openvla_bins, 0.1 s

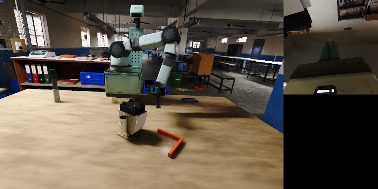R 58 -19 664, -20 4 -98, 97 12 -20, 6. Camera 413, 4 -95 -32

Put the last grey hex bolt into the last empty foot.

118 131 126 124 135 131 15
